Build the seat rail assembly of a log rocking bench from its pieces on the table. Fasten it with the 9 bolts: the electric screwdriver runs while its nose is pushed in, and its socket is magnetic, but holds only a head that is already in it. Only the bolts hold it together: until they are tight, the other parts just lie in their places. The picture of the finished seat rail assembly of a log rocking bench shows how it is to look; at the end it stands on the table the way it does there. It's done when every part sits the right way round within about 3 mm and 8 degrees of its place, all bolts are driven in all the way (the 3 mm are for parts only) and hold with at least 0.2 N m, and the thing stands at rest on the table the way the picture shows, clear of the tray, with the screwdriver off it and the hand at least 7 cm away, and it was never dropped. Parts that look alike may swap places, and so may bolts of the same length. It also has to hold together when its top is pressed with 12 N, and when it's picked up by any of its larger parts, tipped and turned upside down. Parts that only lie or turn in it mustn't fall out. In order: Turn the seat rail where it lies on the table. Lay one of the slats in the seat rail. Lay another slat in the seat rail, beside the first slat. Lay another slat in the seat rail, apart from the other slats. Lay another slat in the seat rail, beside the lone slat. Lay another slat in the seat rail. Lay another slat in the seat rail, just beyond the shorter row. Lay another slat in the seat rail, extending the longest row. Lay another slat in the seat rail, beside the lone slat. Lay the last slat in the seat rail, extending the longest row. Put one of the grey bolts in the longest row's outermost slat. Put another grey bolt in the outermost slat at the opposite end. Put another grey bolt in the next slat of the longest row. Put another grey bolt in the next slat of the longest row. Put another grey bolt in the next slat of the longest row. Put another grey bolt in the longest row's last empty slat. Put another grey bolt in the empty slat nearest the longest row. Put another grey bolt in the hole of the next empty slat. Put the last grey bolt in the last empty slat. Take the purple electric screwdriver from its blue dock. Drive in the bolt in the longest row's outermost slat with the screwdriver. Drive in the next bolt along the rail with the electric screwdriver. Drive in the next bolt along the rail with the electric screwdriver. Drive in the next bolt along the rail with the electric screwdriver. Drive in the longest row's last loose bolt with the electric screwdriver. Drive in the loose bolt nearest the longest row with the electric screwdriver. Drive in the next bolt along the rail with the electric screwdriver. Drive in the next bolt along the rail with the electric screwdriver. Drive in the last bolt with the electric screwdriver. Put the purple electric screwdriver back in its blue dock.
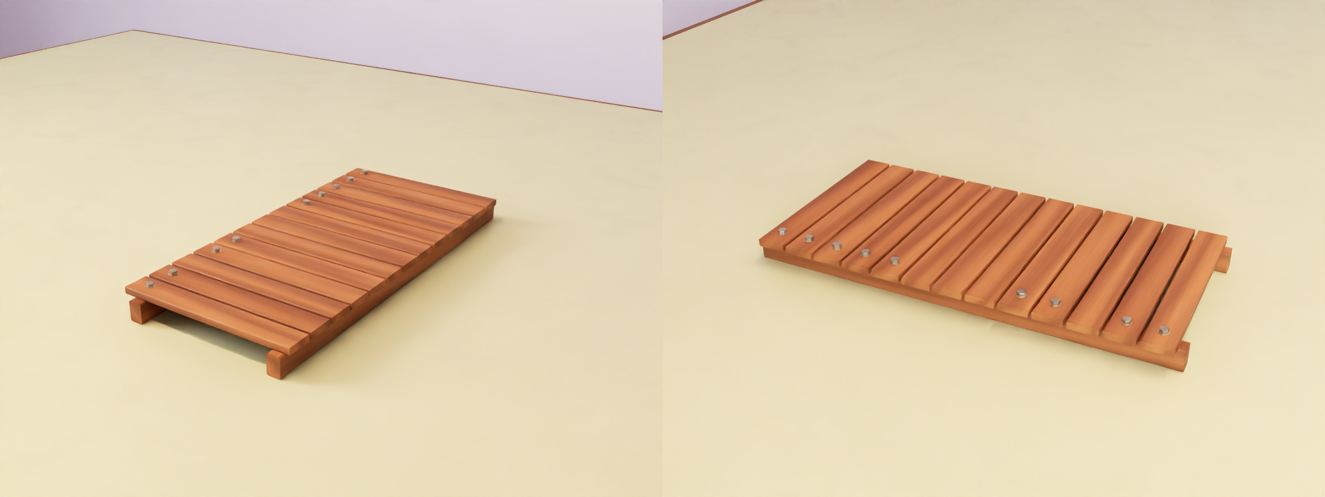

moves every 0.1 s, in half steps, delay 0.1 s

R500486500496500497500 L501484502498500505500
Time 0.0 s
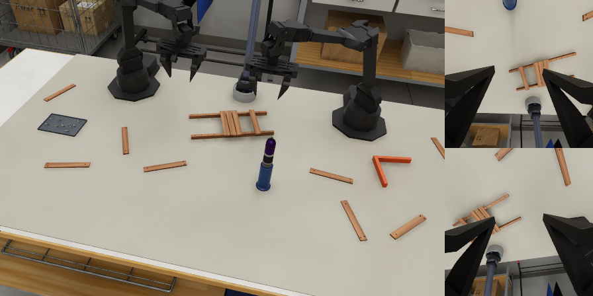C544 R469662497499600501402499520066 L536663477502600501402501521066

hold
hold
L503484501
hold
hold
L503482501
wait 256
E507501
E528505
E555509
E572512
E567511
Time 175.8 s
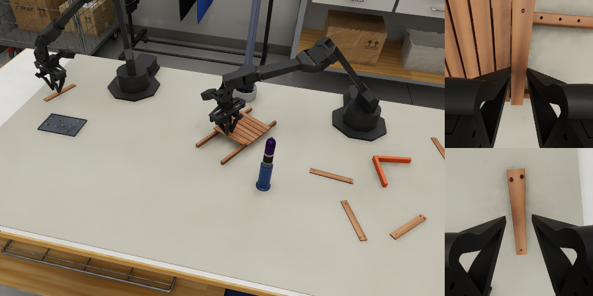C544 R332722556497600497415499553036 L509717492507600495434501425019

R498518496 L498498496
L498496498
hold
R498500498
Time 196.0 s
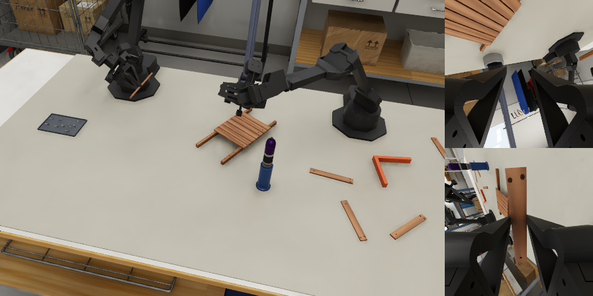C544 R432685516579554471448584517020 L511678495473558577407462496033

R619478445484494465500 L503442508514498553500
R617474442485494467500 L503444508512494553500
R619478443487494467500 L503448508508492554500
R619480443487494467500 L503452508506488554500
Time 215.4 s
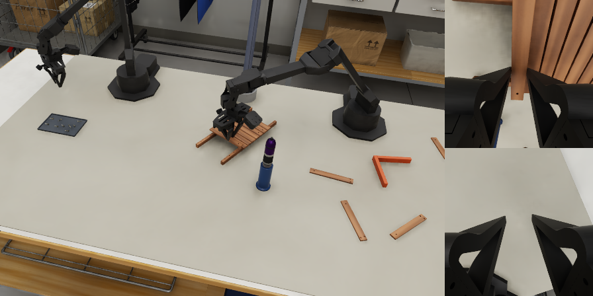C544 R333717562497600497430500572036 L511715484505600497566499575019

hold
hold
hold
hold
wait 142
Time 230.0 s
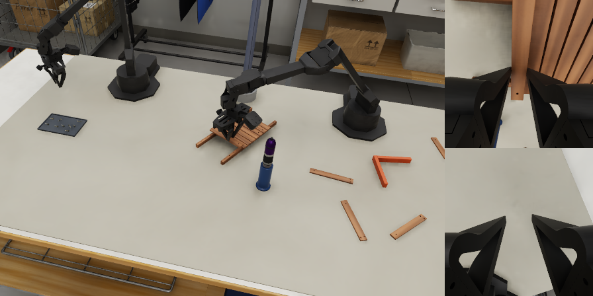C544 R333717562497600497430500572036 L511716484505600497566499575019

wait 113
L494482499
L494484497
L493486495
L493490493
L493494491
L493496489496500504500
L495496490
L495494492
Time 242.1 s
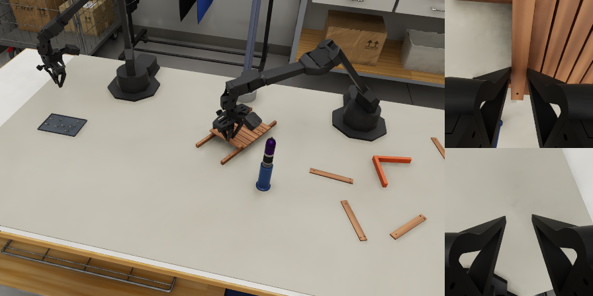C544 R333717562497600497430500572036 L511717483505600496567499575019

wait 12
L498492496
hold
hold
hold
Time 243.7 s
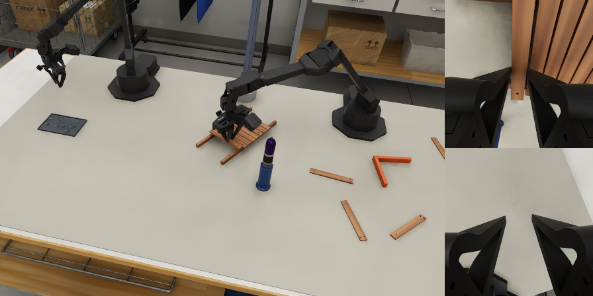C544 R333717562497600497430500572036 L511717483505600496567500575019

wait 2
L498488496498500504500
L496484496499498506500
L498482496
L498478496501498506500
hold
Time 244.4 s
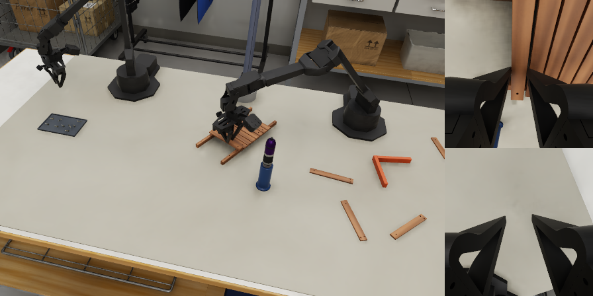C544 R333717562497600497430500572036 L511718483505600496566500575019

L496474496
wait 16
L496476498
L498480498498500504500
L498482500498502502500
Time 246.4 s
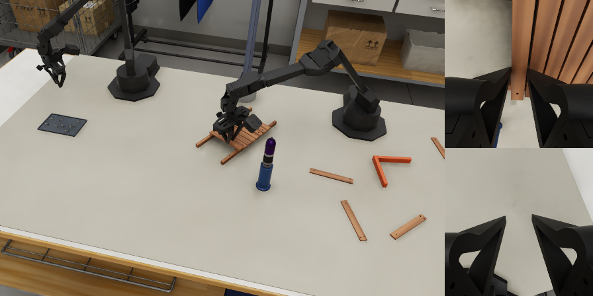C544 R333717562497600497430500572036 L511718483505600497566499575019

L498482500
hold
hold
hold
hold
hold
hold
hold
hold
hold
hold
hold
L498482498
hold
hold
hold
hold
hold
hold
hold
hold
hold
hold
hold
hold
hold
hold
hold
hold
hold
hold
L498482498
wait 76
L496478498498502504500
L494472499499502506514
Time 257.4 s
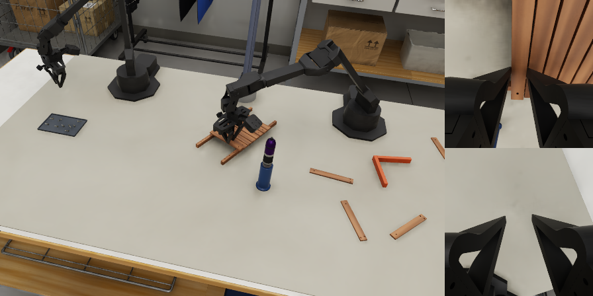C544 R333717562497600497430500572036 L511719483505600497566499575019

L494470499499502506505
L494468497499500506511
L492458497
L489444495497498510500
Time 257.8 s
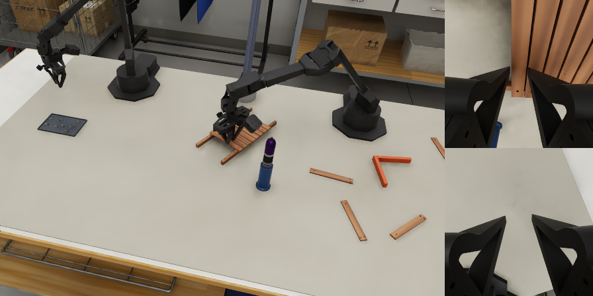C544 R333717562497600497430500572036 L512719483505600497567499575031

L495430492497496510500
L509420489497492510500
L534410480497486510500
L561410472497482510500
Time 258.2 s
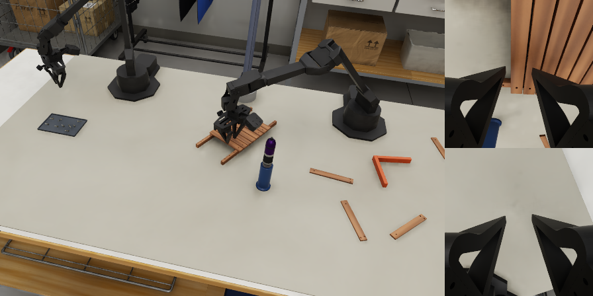C544 R333717562497600497430500572036 L513714483505600497565499576036

L583412465497478510500
L597412462497474510500
L607416463497472510500
L613422464499472508500
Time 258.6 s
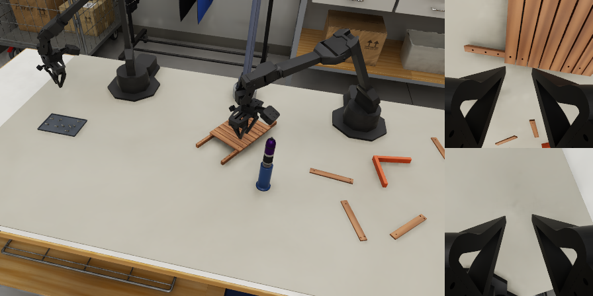C544 R333717562497600497430500572036 L526705478504600497555500583036

L615430462499472508500
L616438460499470506500
L614444456497470506500
L614448454497470506500
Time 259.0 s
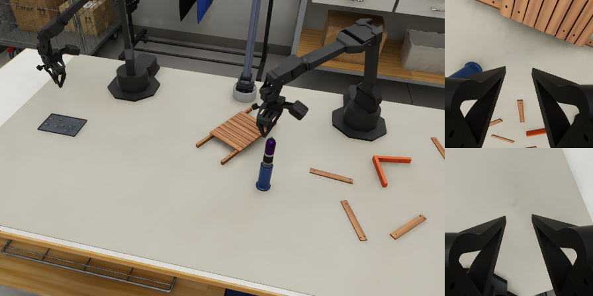C544 R333717562497600497430500572036 L545698472504600498541500591036

L613450450497470506500
L613452446497470506500
L615456444497470506500
L615460444498470504500
